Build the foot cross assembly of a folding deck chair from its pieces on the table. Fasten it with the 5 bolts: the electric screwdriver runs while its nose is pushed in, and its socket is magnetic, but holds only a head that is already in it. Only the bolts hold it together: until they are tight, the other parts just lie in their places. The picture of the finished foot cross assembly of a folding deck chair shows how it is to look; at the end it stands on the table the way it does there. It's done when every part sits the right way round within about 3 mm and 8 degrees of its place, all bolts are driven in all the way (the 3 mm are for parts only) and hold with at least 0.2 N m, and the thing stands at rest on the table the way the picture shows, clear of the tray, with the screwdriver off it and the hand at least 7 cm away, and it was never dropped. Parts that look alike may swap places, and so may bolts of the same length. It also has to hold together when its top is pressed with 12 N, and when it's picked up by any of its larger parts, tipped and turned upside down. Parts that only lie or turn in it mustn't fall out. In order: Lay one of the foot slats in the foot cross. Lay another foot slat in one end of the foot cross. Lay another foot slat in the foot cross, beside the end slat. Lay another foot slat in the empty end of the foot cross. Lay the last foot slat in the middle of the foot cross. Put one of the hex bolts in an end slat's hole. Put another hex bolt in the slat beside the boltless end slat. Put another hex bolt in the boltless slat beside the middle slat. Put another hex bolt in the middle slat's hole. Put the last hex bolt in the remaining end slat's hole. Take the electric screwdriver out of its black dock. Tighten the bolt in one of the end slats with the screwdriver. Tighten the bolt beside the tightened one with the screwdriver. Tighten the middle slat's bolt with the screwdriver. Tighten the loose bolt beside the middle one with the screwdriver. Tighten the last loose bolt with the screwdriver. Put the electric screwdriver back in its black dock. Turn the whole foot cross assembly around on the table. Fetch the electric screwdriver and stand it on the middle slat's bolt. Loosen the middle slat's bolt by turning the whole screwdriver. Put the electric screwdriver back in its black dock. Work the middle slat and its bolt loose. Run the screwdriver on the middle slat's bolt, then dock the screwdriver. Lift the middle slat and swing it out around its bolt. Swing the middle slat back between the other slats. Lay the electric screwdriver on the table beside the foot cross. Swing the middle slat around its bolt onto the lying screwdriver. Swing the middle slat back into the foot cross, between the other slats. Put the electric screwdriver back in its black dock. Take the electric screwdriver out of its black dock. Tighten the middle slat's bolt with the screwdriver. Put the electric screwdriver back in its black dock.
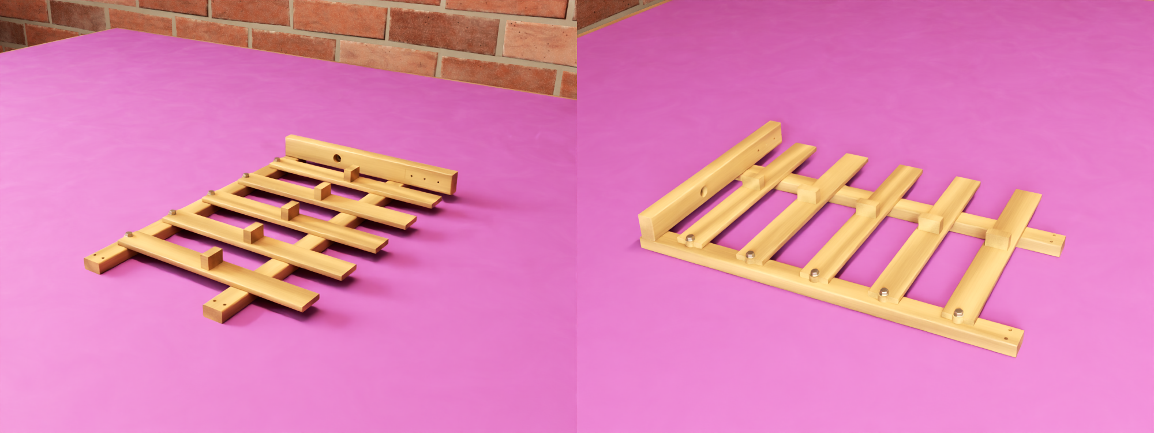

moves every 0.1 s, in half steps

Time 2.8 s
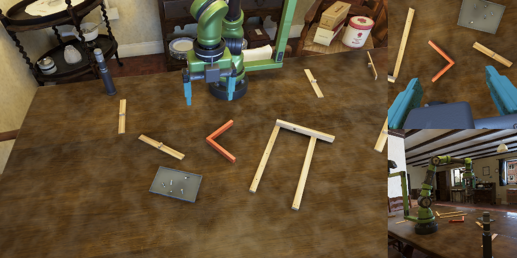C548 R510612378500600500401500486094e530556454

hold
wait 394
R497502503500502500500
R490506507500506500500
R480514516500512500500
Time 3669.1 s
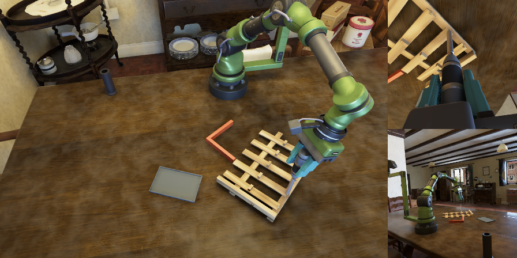C548 R566646347470595491531501405034e564579427

R500510500
R500514500
R500516500
R500512500
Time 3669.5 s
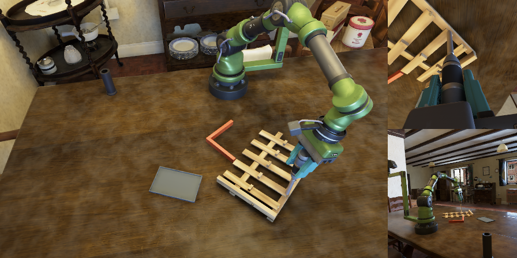C548 R566647347470595491531501405034e565579427

R500512500
hold
hold
R501510501
hold
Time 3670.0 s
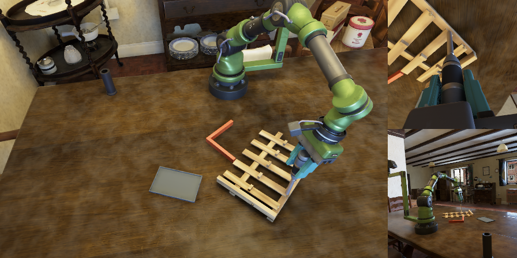C548 R566648347470595491531501405034e565580427

R501510501500500500500
hold
hold
hold
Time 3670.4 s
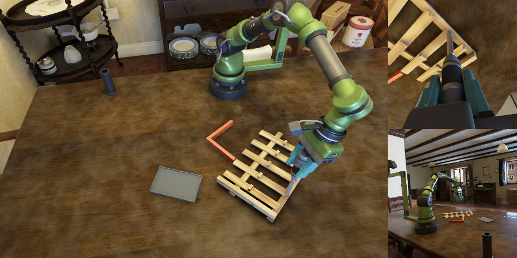C548 R566648347470595491531501405034e565580427

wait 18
R496508504499500499500
R490504510496500493500
R480502516491500487500
R472504523485500481500
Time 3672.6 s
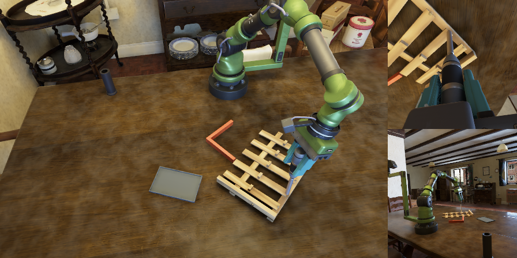C548 R564647349476596486531494405034e562574431

R467508526484500477500
R465512527482500475500
R468516527482502475500
R471518524484500477500
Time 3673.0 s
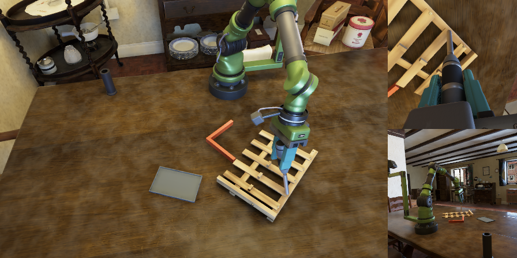C548 R557649354496595470527472408034e551563442

R478516518488500484500
R485510511495500491500
R493502504499500499500
R499494501501500501500
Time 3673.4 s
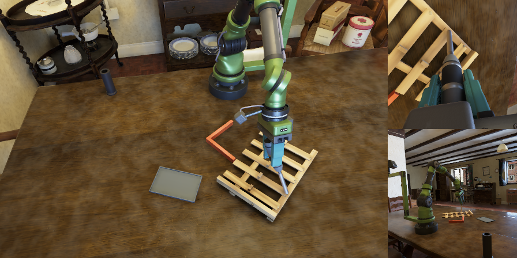C548 R554651357506593463524463410034e545560446

R494476505501502501500
R483454511501504501500
R464446526501510501500
R446450542503516503500
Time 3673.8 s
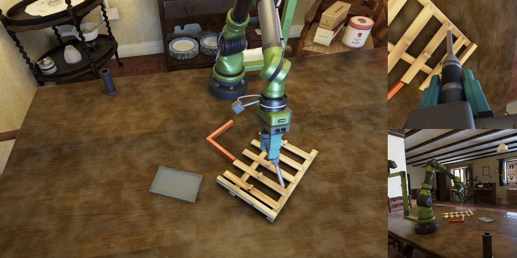C548 R549643360503593464521465409034e543557451

R433462554504520504500
R424474562505524506500
R418484568507526504500
R416488568507524504500
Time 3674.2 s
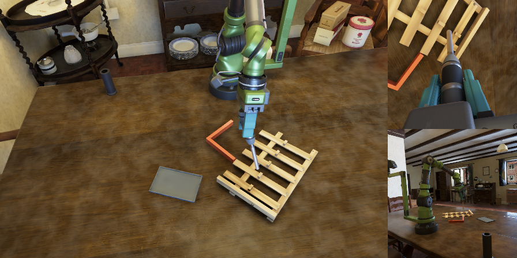C548 R533637373494595468506468405034e538554464

R413490568507524504500
R414490569507526504500
R414490569507526504500
R416492568508526503500
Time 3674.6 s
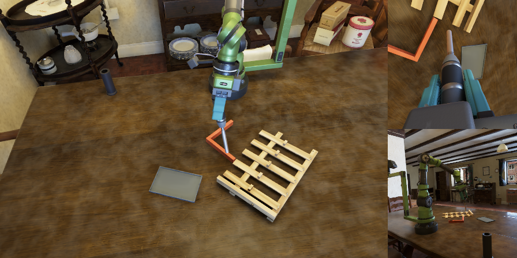C548 R514634388485596475489473404034e533552475

R414492569508526503500
R413490568508526503500
R413488568508526503500
R413488571508524503500
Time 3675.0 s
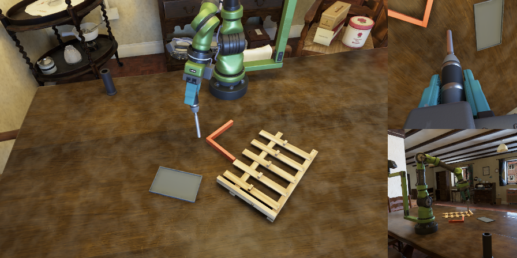C548 R498633401480596483473478406034e530553483

R415490571507524502500e491502525
R418490571507526502500
R418488568507526502500
R416486568508526500500
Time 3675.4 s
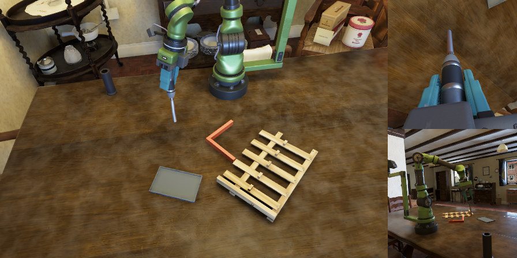C548 R477630419476597493453483413034e529553487

R416486568508526500500
R416486568510526502500
R417488569508526500500
R420488569508524500500
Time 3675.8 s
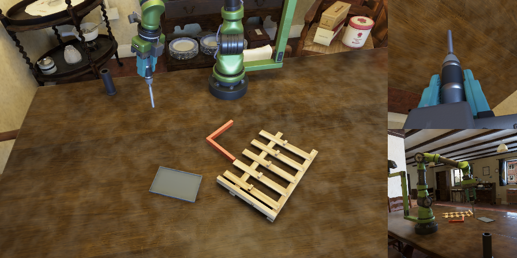C548 R458628434476597505437488423034e530552480

R420486569507524502500
R417486569508526500500
R416486568507526499500
R417484566507526499500
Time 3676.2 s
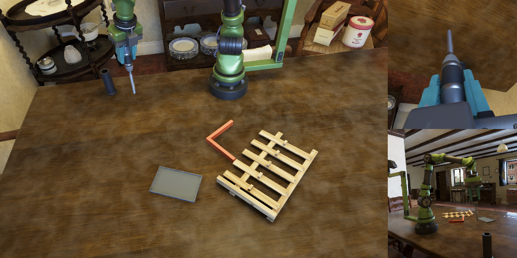C548 R440625450479597515423493437034e525554462

R420484567507526499500
R424488565507526499500
R424488565507524499500
R421486568507524499500
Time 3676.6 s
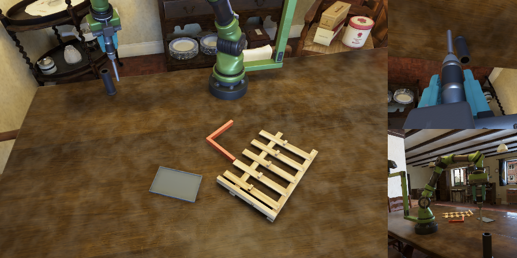C548 R423622465485596523412498453034e509562450

R427490563507524499500
R437494553506520497500
R453504538504514499500
R471520524503510500500e461532496
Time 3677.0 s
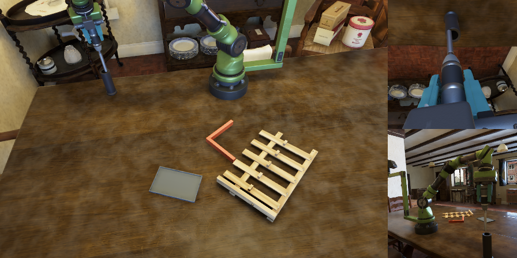C548 R409621476491595529406502467034e491572450

R484536512e479526481
R496546504
R500554500
R500556500
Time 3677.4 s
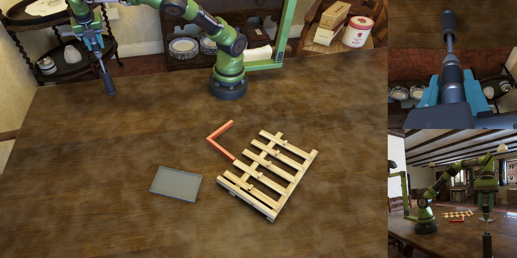C548 R407631478492595530405501469034e488576446

R500554500
R501552499e493514484
R501546499
R503538500
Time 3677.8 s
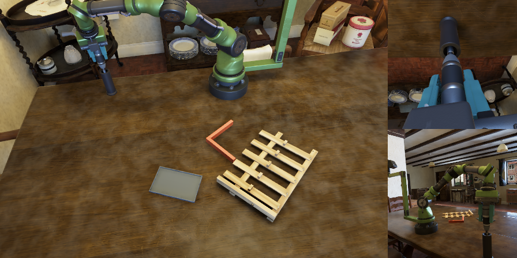C548 R407643478492595530405501469034e487579444

R503528500
R500522500
R500514500
R500506500
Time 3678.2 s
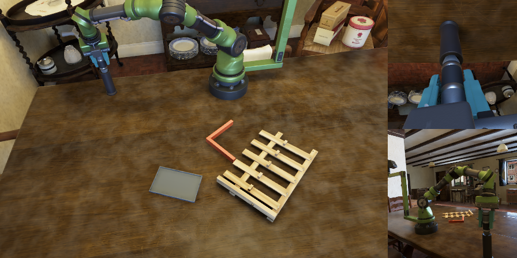C548 R407649478491595530405501469034e487580443

R501502499
hold
hold
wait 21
R501502501500502497526
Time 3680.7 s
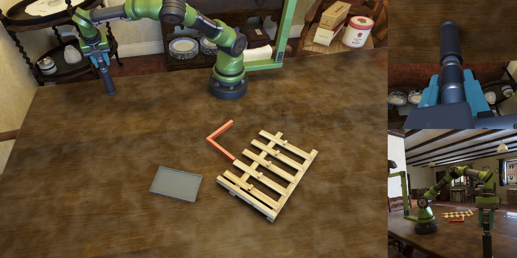C548 R407649478491595530405501469034e487580443

hold
R501500501500500500500
hold
R501500499
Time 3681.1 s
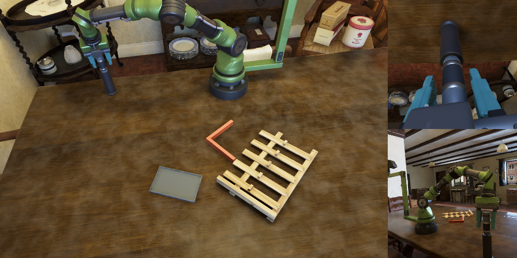C548 R407649478492595530405501469050e486580443

hold
hold
R500494500
R500484500
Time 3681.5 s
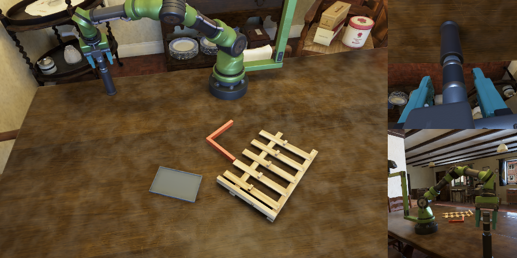C548 R407648478492595530405501469060e487580443

R499470501
R499458501
R500448500
R499444501
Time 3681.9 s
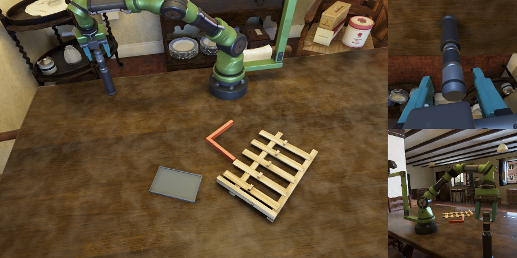C548 R407638478491595530405501469060e488578445

R499446501
R499452501
R499464499
R500476500e499502499
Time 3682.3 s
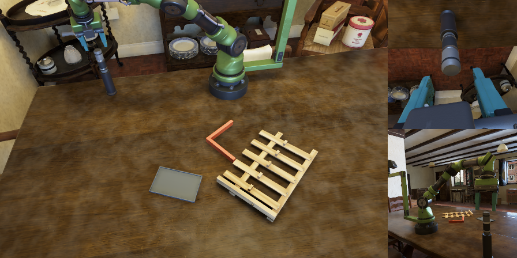C548 R407629478492595530405501469060e488576447

R501488501
hold
hold
hold
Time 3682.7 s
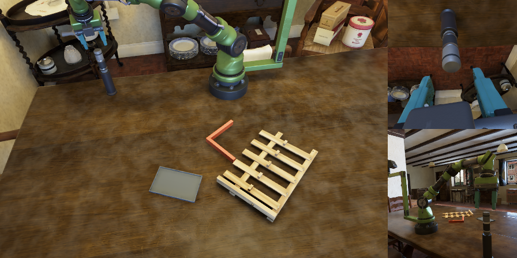C548 R407628478492595530405501469060e488576447

hold
hold
hold
hold
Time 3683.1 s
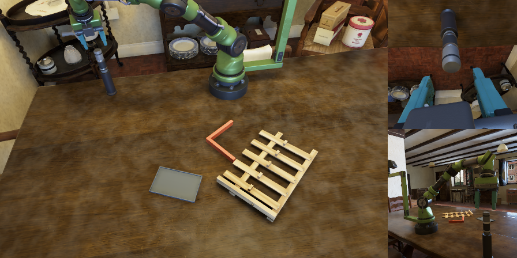C548 R407628478492595530405501469060e488576447

done
